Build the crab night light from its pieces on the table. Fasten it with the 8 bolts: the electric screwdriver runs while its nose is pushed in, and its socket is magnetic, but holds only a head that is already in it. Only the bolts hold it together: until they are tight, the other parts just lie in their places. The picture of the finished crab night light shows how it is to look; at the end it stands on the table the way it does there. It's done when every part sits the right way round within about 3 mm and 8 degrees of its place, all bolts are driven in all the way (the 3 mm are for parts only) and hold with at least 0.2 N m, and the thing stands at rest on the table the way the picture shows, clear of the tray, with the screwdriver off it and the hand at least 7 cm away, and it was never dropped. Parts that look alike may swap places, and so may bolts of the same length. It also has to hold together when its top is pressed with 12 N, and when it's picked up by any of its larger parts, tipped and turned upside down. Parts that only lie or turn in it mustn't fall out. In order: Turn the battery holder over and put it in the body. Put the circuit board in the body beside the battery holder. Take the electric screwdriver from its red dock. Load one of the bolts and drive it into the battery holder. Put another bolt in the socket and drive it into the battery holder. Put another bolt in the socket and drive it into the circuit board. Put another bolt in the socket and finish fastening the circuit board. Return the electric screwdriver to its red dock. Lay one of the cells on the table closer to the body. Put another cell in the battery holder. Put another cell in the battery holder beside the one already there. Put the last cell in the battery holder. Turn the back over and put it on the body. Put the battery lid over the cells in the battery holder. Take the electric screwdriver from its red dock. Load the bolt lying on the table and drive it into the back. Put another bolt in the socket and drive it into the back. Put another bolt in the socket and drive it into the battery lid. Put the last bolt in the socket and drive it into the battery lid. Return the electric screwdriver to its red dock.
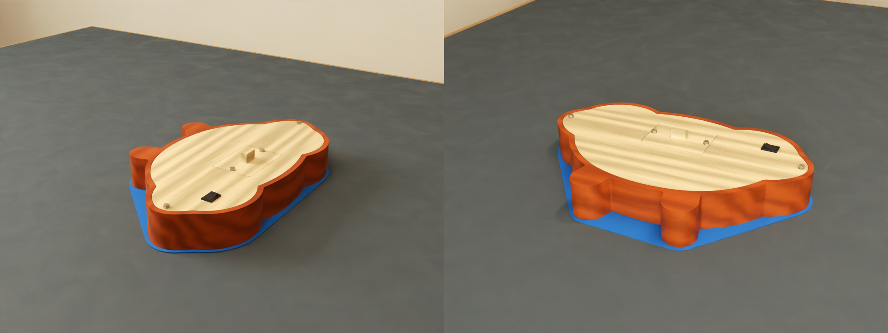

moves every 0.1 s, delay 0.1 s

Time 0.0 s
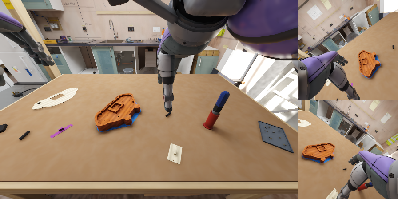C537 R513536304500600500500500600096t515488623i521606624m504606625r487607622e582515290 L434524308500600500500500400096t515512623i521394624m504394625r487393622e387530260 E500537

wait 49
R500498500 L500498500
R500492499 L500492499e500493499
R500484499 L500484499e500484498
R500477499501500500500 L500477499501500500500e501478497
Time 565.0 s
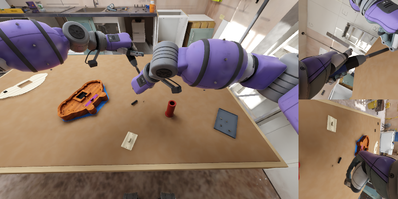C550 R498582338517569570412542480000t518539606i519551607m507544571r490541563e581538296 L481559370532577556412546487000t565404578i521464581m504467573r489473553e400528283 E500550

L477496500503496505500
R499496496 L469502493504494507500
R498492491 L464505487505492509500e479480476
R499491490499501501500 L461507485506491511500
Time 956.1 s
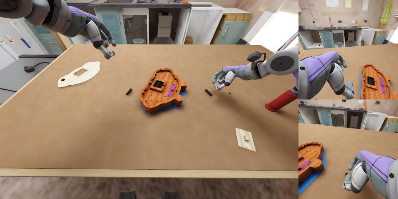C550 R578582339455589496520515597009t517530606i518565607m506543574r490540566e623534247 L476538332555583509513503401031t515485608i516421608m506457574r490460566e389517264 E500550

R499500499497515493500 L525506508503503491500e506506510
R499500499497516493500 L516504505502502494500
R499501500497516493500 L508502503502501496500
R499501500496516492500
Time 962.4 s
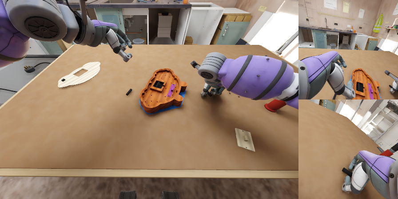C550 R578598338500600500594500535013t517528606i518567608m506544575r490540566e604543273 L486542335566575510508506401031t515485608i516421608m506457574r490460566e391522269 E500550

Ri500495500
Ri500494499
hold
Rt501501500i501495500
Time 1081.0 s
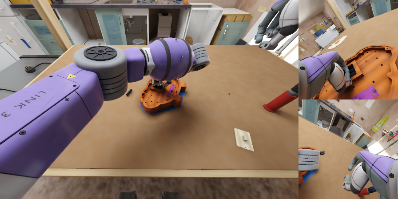C550 R574530318500600500535500594008t518531606i518563608m506543574r490540566e618517254 L514590345491600504591509460000t517459606i519448608m506456572r490459563e477534295 E500550

hold
hold
hold
hold
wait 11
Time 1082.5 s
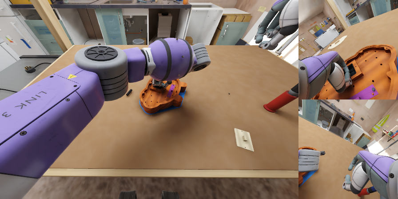C550 R574530318500600500535500594008t518531606i518563608m506543574r490540566e618517254 L514590345491600504591509460000t517459606i519448608m506456572r490459563e477534295 E500550

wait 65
L501501500
hold
hold
L500500500
hold
hold
L499499500
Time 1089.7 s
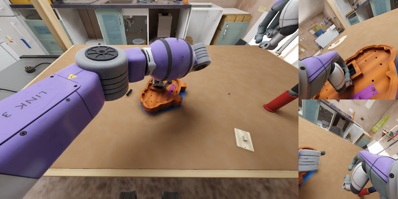C550 R574530318500600500535500594008t518531606i518563608m506543574r490540566e618517254 L515590345491600504591509460000t517460606i519448608m506456572r490459563e478534295 E500550

hold
L500499500
hold
L500498500
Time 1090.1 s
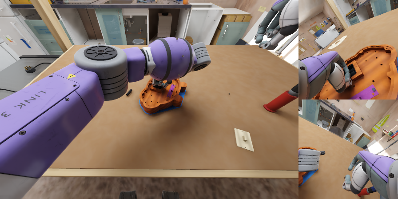C550 R574530318500600500535500594008t518531606i518563608m506543574r490540566e618517254 L514589345491600504591509460000t517460606i519448608m506456572r490459563e477534295 E500550

L500497500
L499496500
L498496500
L498496501
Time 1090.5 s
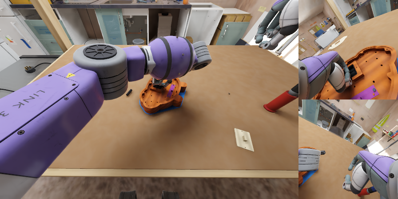C550 R574530318500600500535500594008t518531606i518563608m506543574r490540566e618517254 L514588345491600504591509460000t517460606i519448608m506456572r490459563e477534295 E500550

hold
hold
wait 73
L499501500
L498503501
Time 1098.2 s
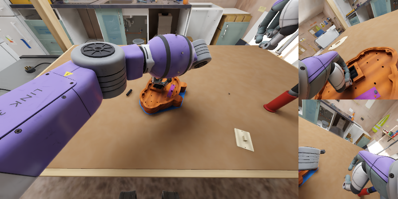C550 R574530318500600500535500594008t518531606i518563608m506543574r490540566e618517254 L514587345491600504591509460000t517460606i519448608m506456572r490459563e476533295 E500550

L498504502
L497504502
L498503501
L499502500
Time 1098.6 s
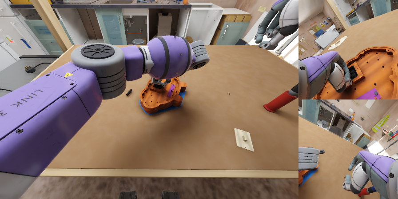C550 R574530318500600500535500594008t518531606i518563608m506543574r490540566e618517254 L513588345491600504591509460000t517460606i519448608m506456572r490459563e476534295 E500550

L500502500
L500503500
L500503500
L500503500
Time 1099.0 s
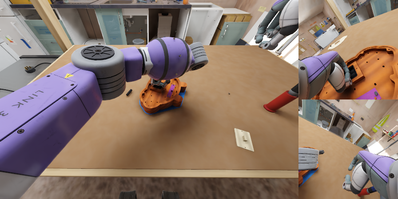C550 R574530318500600500535500594008t518531606i518563608m506543574r490540566e618517254 L513590345491600504591509460000t517460606i519448608m506456572r490459563e476535295 E500550

hold
L501503500
hold
L502503500
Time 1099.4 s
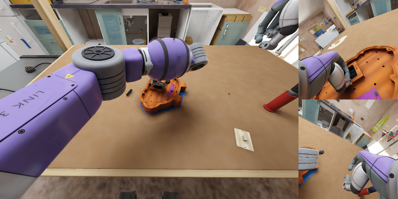C550 R574530318500600500535500594008t518531606i518563608m506543574r490540566e618517254 L513590346491600504591509460000t517459606i519448608m506456572r490459563e476535295 E500550

L502503499
L503503499
hold
L502503499
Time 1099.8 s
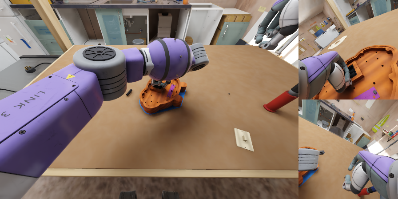C550 R574530318500600500535500594008t518531606i518563608m506543574r490540566e618517254 L513590345491600504591510460000t517459606i519448607m506456572r490459563e476535295 E500550

L502503499
L502502499
hold
L501501499
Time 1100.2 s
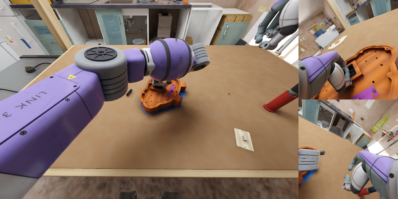C550 R574530318500600500535500594008t518531606i518563608m506543574r490540566e618517254 L514590345491600504591509460000t517459606i519448608m506456572r490459563e477535295 E500550

L501500499
hold
L501500500
L501499500
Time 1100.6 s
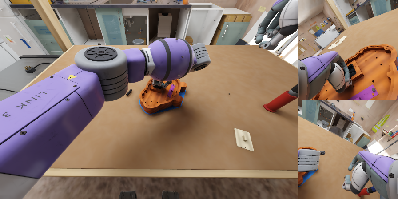C550 R574530318500600500535500594008t518531606i518563608m506543574r490540566e618517254 L514590345491600504591509460000t517460606i519448608m506456572r490459563e477535295 E500550

L501498500
L501498500
L501498500
L500497500
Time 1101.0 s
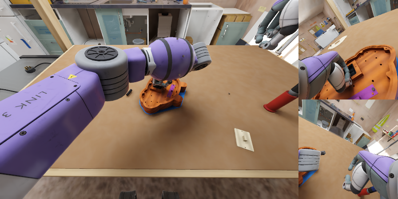C550 R574530318500600500535500594008t518531606i518563608m506543574r490540566e618517254 L515589345491600504591509460000t517460606i519448608m506456572r490459563e478534294 E500550

L499496500
L497496501
L497497501
hold
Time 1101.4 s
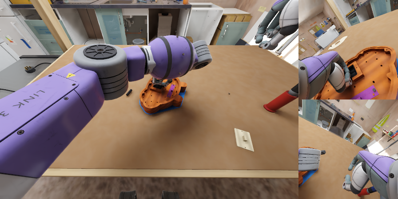C550 R574530318500600500535500594008t518531606i518563608m506543574r490540566e618517254 L514588345491600504591509460000t517460606i519448608m506456572r490459563e477534295 E500550

hold
L500500500
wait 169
L500499500
L500495500
L500490501
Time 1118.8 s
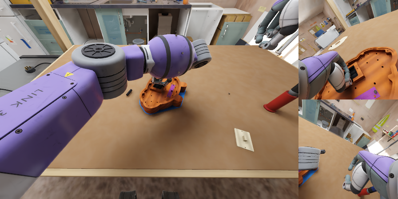C550 R574530318500600500535500594008t518531606i518563608m506543574r490540566e618517254 L514587345491600504591509460000t517460606i519448608m506456572r490459563e477533295 E500550

L500484501e501488500
L500480500
L500482499
L500488500
